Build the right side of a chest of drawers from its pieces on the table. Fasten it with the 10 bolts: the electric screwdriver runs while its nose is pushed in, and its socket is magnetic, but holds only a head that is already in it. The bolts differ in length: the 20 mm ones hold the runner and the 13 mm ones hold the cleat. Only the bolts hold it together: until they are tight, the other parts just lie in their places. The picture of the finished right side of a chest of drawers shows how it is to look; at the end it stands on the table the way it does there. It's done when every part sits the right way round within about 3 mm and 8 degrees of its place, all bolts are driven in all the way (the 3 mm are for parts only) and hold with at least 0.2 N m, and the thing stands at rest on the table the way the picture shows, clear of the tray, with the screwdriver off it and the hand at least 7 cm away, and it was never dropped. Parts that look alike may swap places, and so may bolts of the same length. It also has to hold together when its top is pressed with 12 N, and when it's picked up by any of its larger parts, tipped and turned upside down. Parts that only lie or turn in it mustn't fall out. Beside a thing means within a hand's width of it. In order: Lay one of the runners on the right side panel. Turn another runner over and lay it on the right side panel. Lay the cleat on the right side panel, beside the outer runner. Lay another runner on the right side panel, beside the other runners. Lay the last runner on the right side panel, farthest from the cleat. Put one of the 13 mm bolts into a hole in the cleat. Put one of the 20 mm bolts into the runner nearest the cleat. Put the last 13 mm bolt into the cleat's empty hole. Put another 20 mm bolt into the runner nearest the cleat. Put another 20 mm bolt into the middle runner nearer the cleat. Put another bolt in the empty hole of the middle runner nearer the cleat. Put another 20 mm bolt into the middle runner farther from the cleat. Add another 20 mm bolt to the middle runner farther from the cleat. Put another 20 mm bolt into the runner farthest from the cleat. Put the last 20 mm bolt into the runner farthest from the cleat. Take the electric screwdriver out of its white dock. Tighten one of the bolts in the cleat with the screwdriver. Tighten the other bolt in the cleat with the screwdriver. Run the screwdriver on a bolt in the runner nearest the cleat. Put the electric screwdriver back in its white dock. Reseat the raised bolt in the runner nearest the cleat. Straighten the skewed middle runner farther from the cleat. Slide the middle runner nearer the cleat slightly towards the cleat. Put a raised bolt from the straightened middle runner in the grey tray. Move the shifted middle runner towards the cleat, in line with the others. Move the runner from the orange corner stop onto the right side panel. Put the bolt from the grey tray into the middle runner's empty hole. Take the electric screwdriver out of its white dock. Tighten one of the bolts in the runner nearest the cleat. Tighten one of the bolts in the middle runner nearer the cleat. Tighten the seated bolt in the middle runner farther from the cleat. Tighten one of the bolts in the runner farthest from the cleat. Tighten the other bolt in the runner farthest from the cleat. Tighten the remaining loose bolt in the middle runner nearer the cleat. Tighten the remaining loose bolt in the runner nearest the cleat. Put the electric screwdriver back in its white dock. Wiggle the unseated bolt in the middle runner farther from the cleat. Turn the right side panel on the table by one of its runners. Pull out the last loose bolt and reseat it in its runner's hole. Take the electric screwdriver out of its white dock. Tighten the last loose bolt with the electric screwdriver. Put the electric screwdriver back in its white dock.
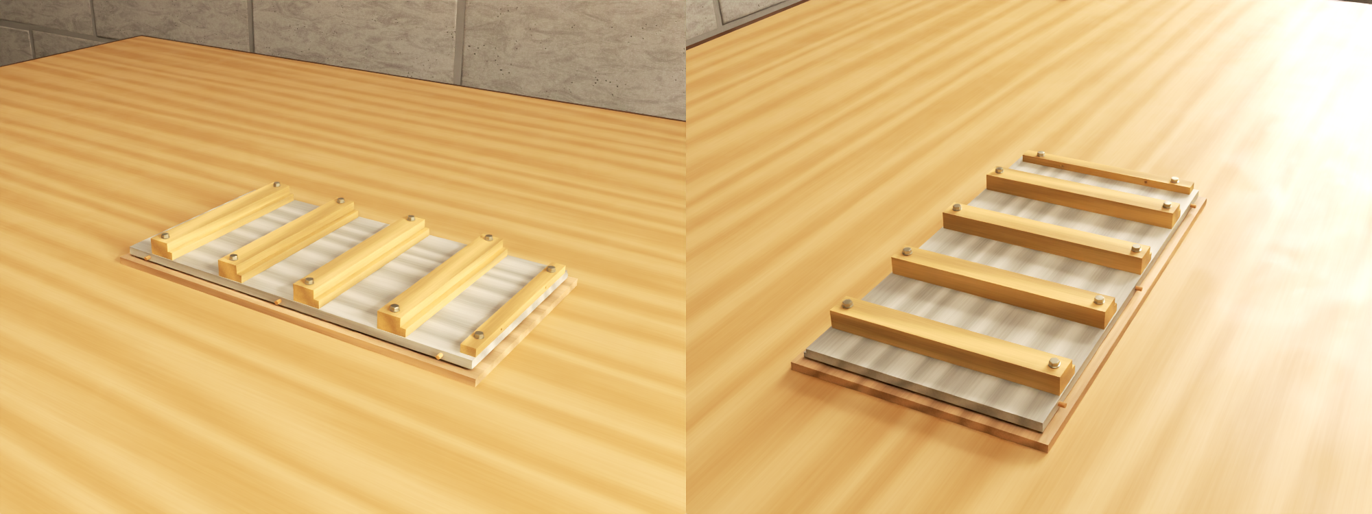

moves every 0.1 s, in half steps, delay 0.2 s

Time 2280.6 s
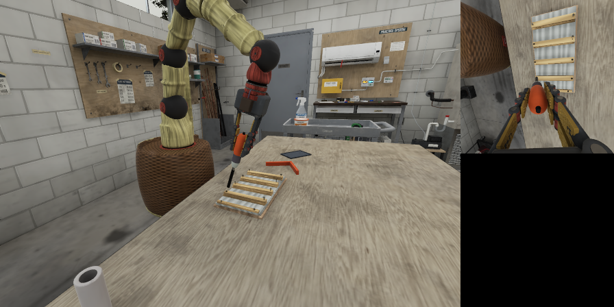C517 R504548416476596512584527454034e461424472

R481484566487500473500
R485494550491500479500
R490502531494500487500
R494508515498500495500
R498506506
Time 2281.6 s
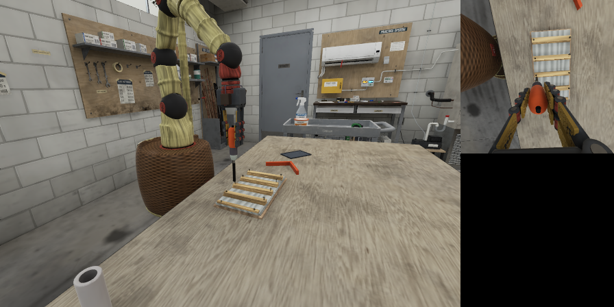C517 R500547434502600498588498452034e440416495

hold
hold
hold
hold
hold
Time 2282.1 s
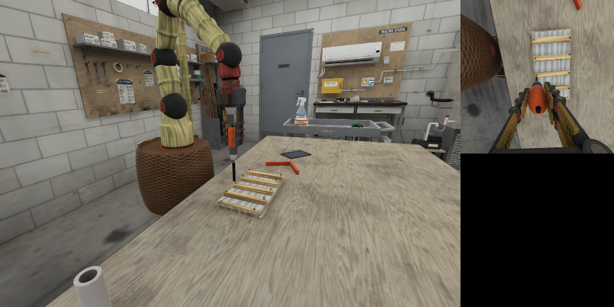C517 R499547434502600498588498452034e440416495

hold
hold
hold
hold
hold
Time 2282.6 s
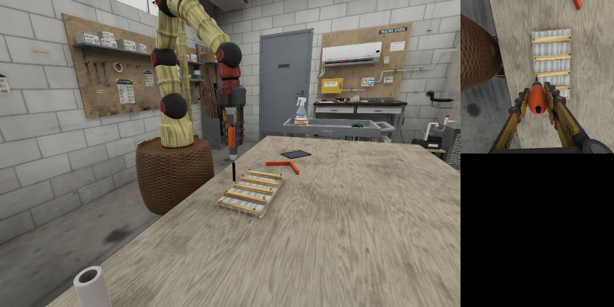C517 R499547434502600498588498452034e440416495

hold
hold
hold
hold
hold
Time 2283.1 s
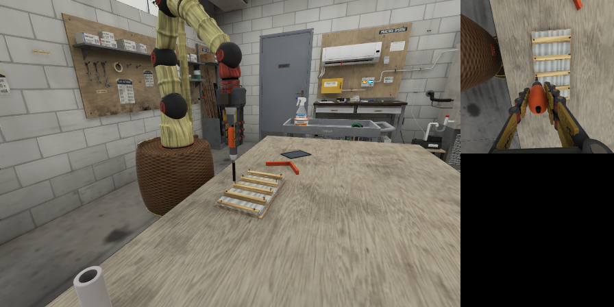C517 R499547434502600498588498452034e440416495

hold
hold
hold
hold
hold
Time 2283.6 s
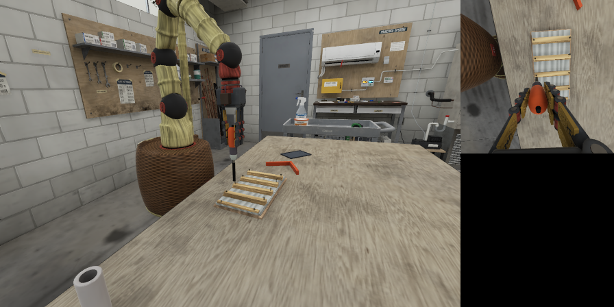C517 R499547434502600498588498452034e440416495

hold
hold
hold
hold
hold
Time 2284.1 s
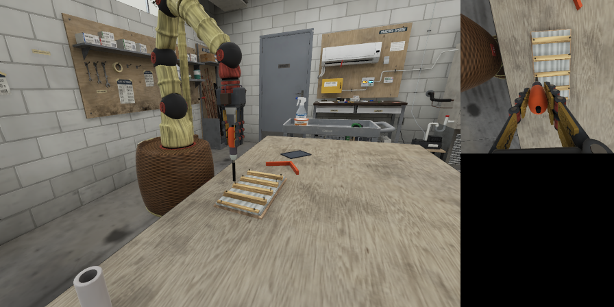C517 R499547434502600498588498452034e440416495

hold
hold
hold
hold
hold
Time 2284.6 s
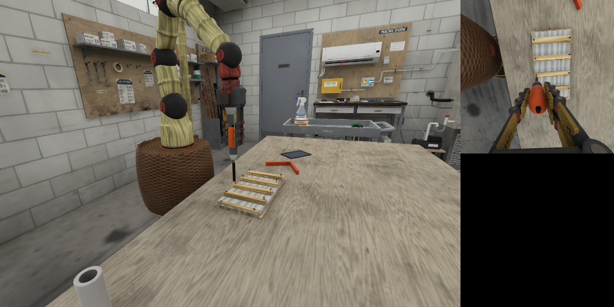C517 R499547434502600498588498452034e440416495

hold
hold
hold
hold
hold
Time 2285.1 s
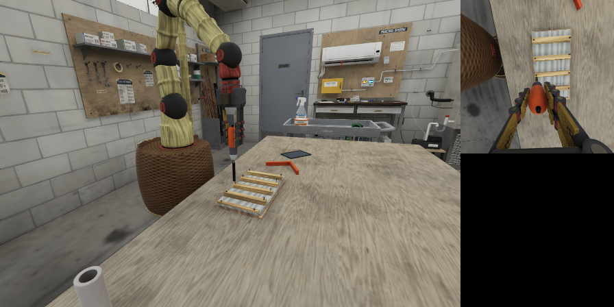C517 R499547434502600498588498452034e440416495

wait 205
R499496502
R500498506
R501498509
R500500511
R501500509
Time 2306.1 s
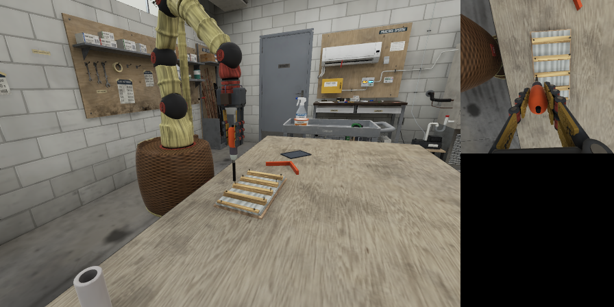C517 R500547434501600498588498452034e440416495

R499502504
R497500501
R497500501
R497500501
hold
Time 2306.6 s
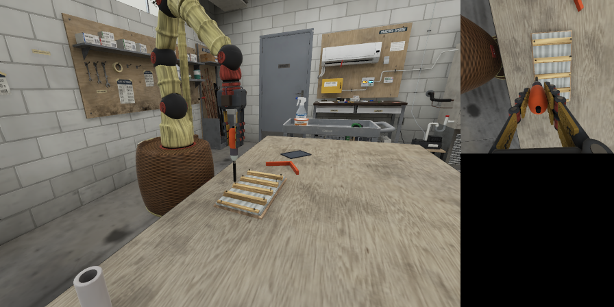C517 R500548436502600498588498452034e440416495

R497502501
R497504501
R497504501
R497504501
hold
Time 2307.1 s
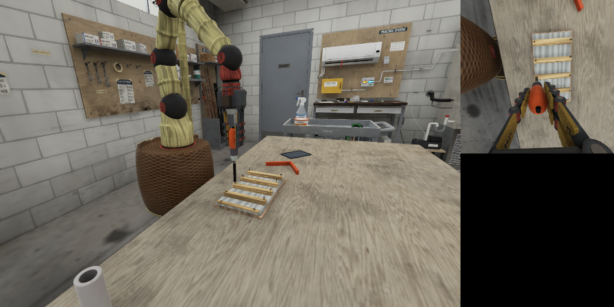C517 R500549436502600498588498452034e441416495

R497504501
R497506501
hold
R497502501
R497504501
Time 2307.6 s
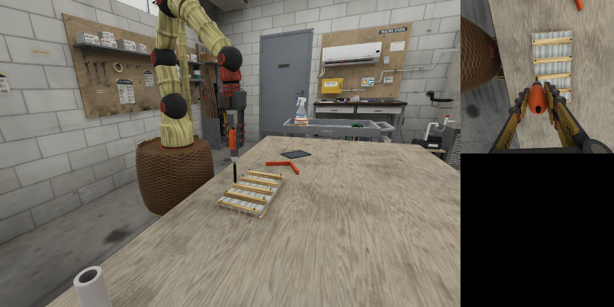C517 R500550436502600498588497452034e441416495

hold
hold
hold
hold
hold
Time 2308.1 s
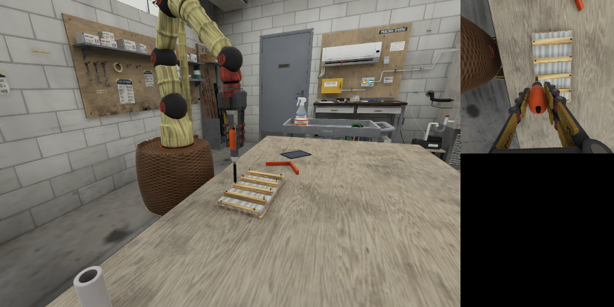C517 R500550436502600498588498452034e441416494

hold
R496504500
hold
hold
hold
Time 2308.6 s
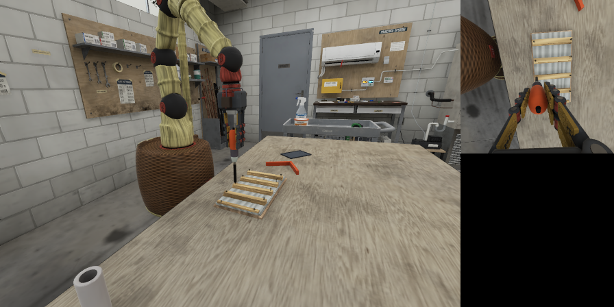C517 R500550436502600498588497452034e441416494

hold
hold
hold
hold
hold
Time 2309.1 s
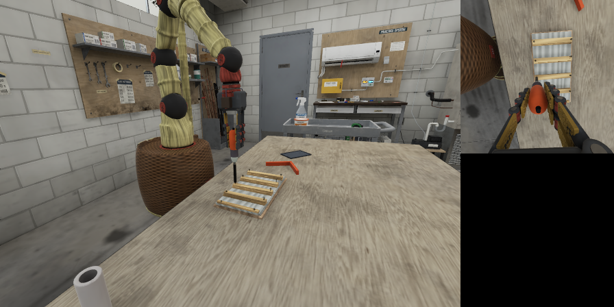C517 R500550436502600498588497452034e441416494

hold
hold
hold
hold
hold
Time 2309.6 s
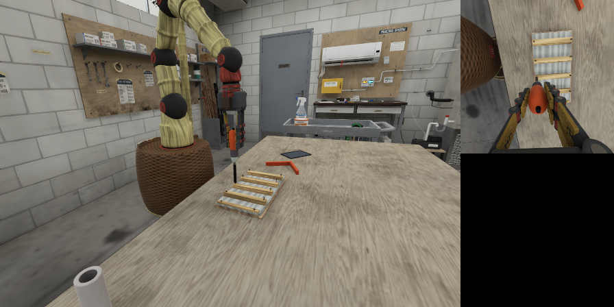C517 R500550436502600498588497452034e441416494

hold
hold
hold
hold
hold
hold
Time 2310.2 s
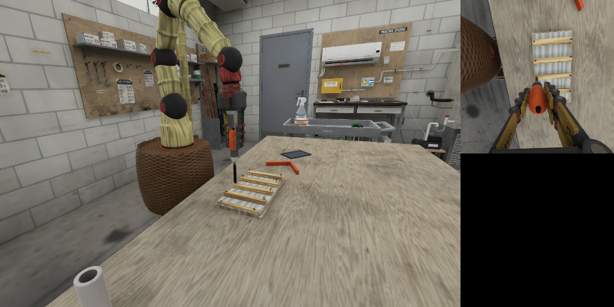C517 R500550436502600498588497452034e441416494

hold
hold
hold
hold
hold
hold
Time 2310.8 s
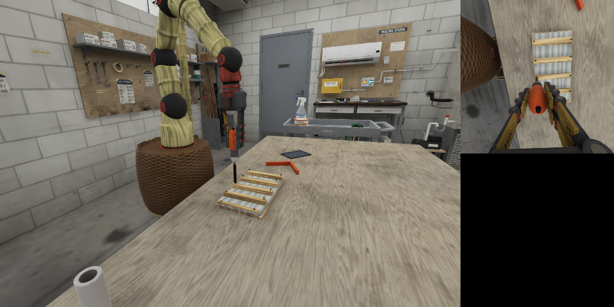C517 R500550436502600498588497452034e441416494

hold
hold
hold
hold
hold
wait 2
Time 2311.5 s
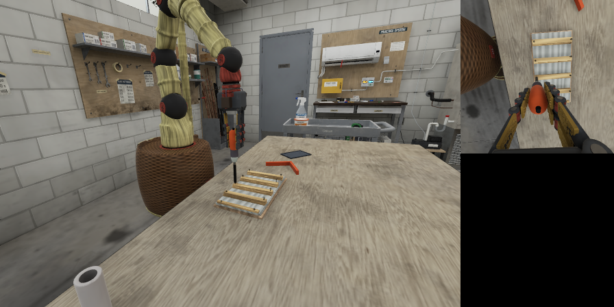C517 R500550436502600498588497452034e441416494

hold
hold
hold
hold
hold
hold
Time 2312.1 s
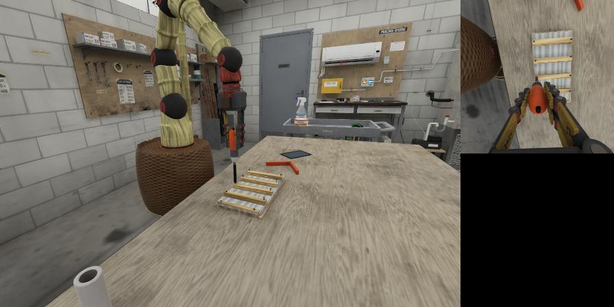C517 R500550436502600498588497452034e441416494

hold
hold
hold
hold
hold
hold
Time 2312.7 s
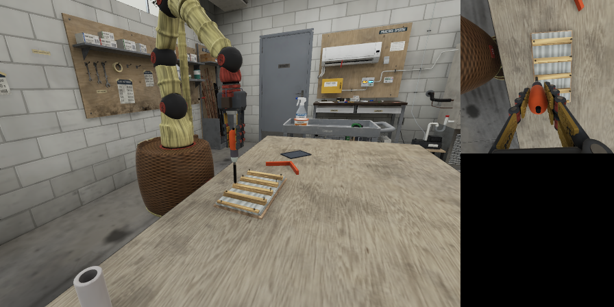C517 R500550436502600498588497452034e441416494

hold
hold
hold
hold
hold
hold
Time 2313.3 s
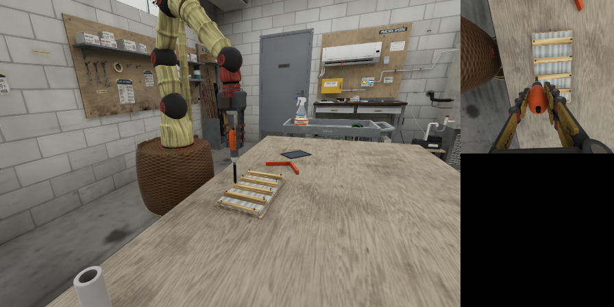C517 R500550436502600498588497452034e441416494

hold
hold
hold
hold
hold
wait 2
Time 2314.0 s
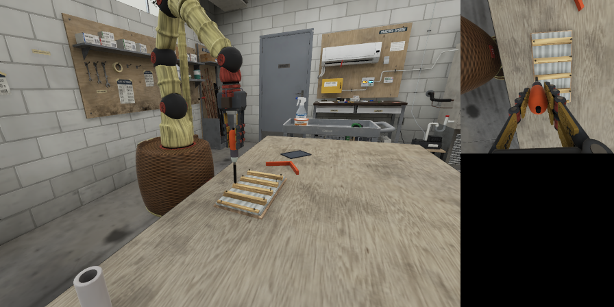C517 R500550436502600498588497452034e441416494

hold
hold
hold
R497502503
hold
hold
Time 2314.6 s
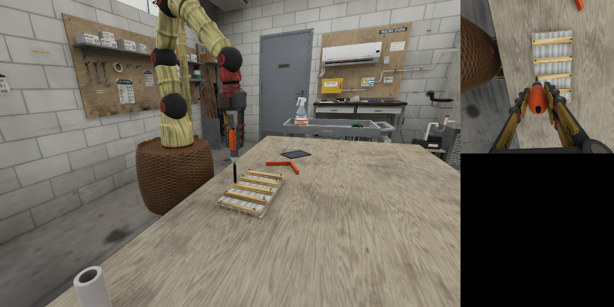C517 R500550436502600498588497452034e441416494

hold
R496504500
hold
hold
hold
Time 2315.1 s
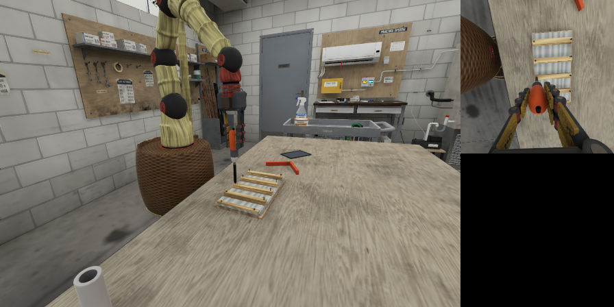C517 R500550436502600498588497452034e441416494

R497504501
hold
R497504503
hold
R496504500
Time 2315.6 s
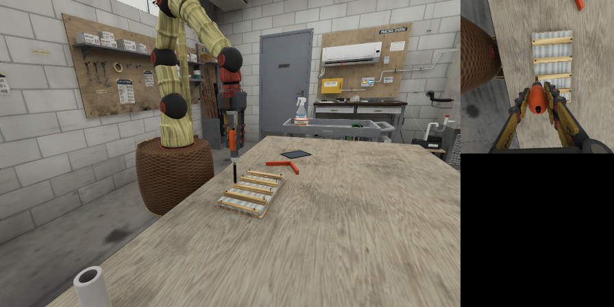C517 R500550436502600498588498452034e441416494

R496504500
hold
R497504503
hold
hold
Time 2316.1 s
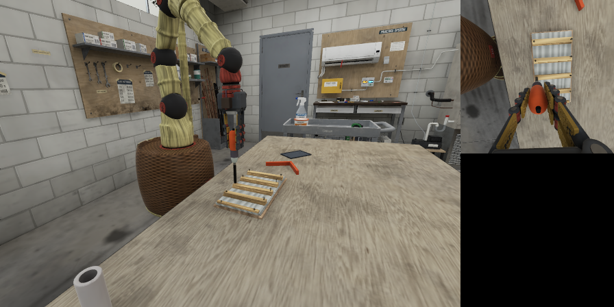C517 R500550436502600498588497452034e441416494

R497504501
hold
R497506501
hold
hold
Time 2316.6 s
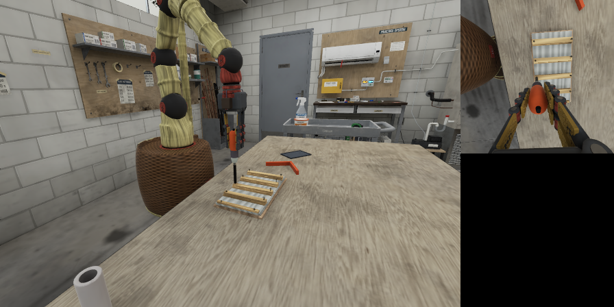C517 R500551436502600498588498452034e442416494

hold
hold
hold
R496506500
R497506503
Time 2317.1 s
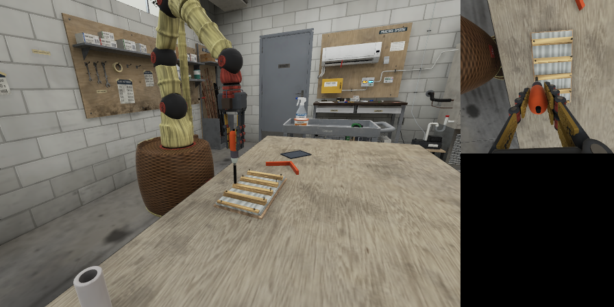C517 R500551436502600498588498452034e442416494

hold
hold
R497506501
hold
hold
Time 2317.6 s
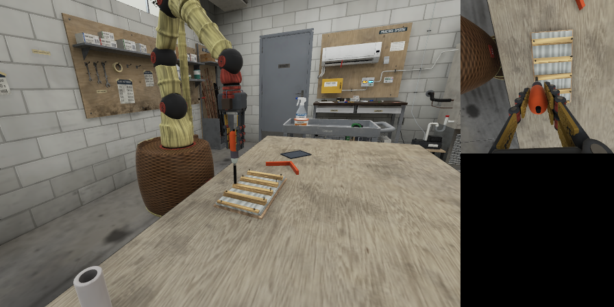C517 R500551436502600498588498452034e442416494

hold
hold
hold
hold
R495504502
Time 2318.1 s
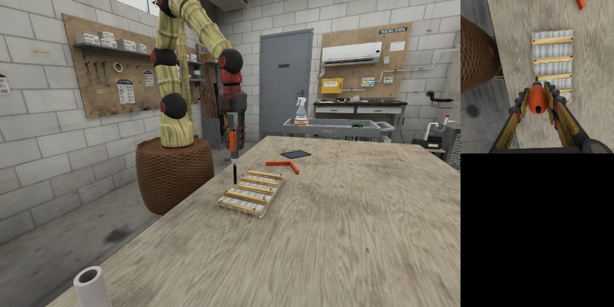C517 R500551436502600498588498452034e442416494

R495506502
hold
hold
hold
hold
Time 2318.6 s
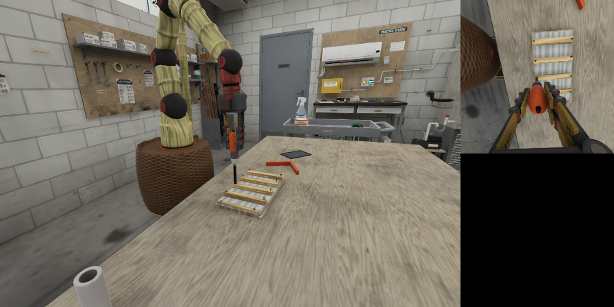C517 R500552436502600498588497452034e442416494

hold
hold
hold
hold
hold
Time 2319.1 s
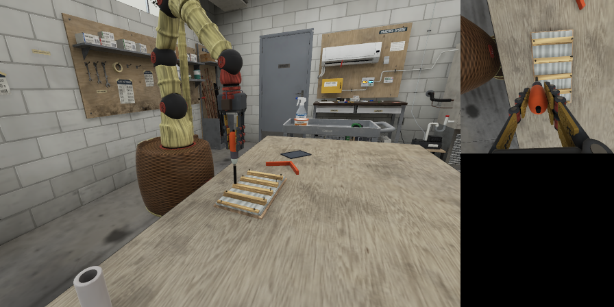C517 R500552436502600498588497452034e442416494

hold
hold
hold
hold
hold
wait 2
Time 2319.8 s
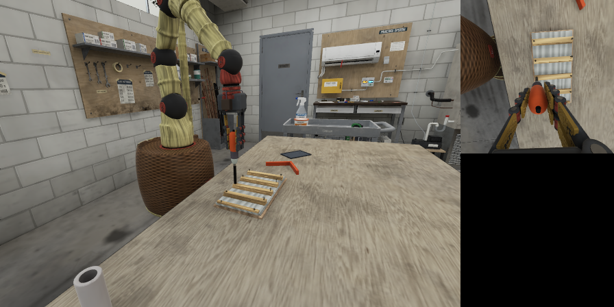C517 R500552436502600498588497452034e442416494

hold
hold
hold
hold
hold
hold
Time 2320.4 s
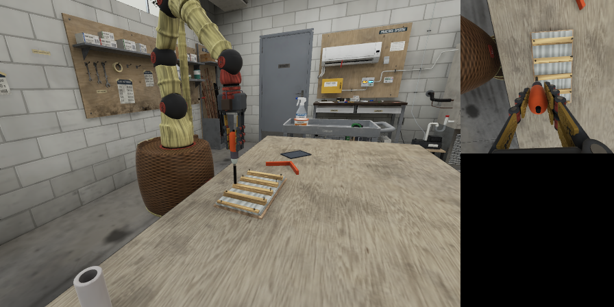C517 R500552436502600498588497452034e442416494

hold
hold
hold
hold
hold
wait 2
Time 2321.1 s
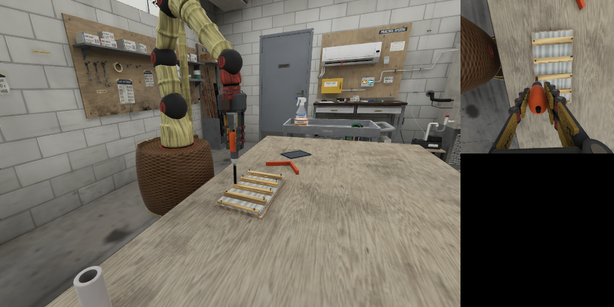C517 R500552436502600498588497452034e442416494

hold
hold
hold
hold
hold
hold
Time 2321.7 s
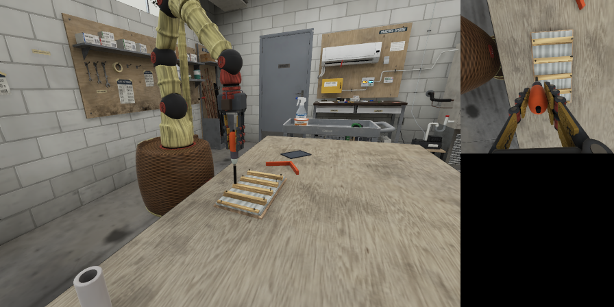C517 R500552436502600498588497452034e442416494

hold
hold
hold
hold
hold
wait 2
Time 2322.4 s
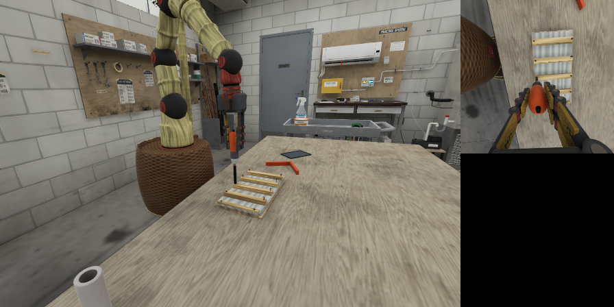C517 R500552436502600498588497452034e442416494

hold
hold
hold
hold
hold
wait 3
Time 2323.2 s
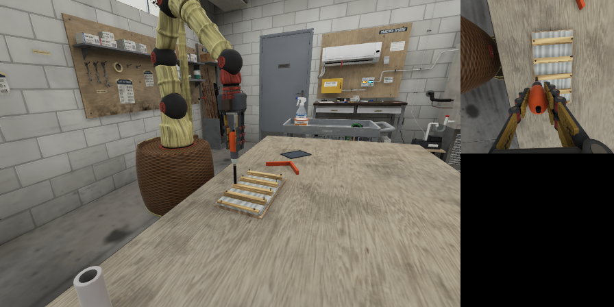C517 R500552436502600498588497452034e442416494

hold
hold
hold
hold
hold
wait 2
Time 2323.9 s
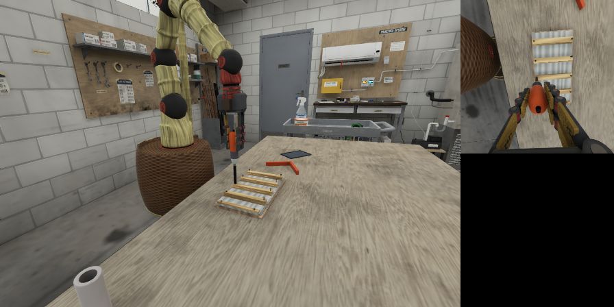C517 R500552436502600498588497452034e442416494

hold
hold
hold
hold
hold
